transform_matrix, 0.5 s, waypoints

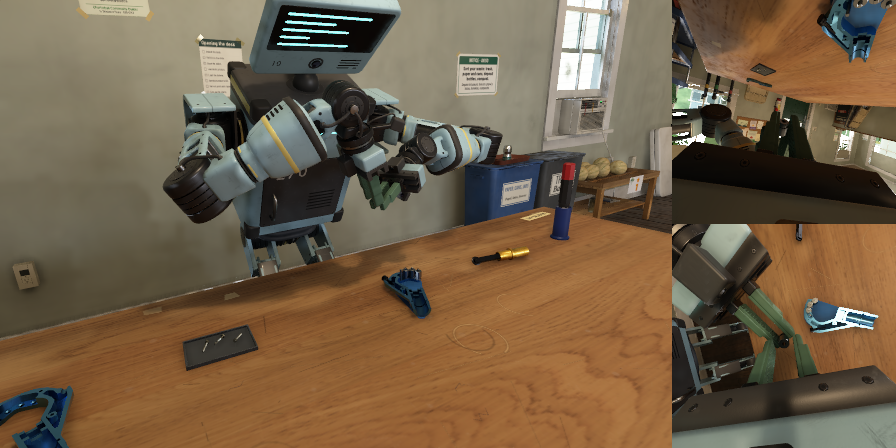R 459 -7 960, -18 39 -90, 98 -3 -21, 26. L 452 12 941, 39 -82 -42, 90 43 0, 13. Base. Camera 1115 -438 1143, -85 44 -29, 47 88 -5
right matrix: 0.113 0.977 -0.180 0.459 0.920 -0.034 0.391 -0.007 0.376 -0.210 -0.902 0.960; gripper: 0.026
left matrix: -0.185 0.902 0.389 0.452 0.379 0.431 -0.819 0.012 -0.907 -0.004 -0.422 0.941; gripper: 0.013
base: 0.000 0.000 0.000

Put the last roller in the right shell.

right matrix: 0.115 0.976 -0.186 0.459 0.917 -0.033 0.397 -0.006 0.381 -0.216 -0.899 0.959; gripper: 0.003
left matrix: -0.185 0.902 0.390 0.452 0.379 0.431 -0.819 0.012 -0.907 -0.004 -0.421 0.941; gripper: 0.000
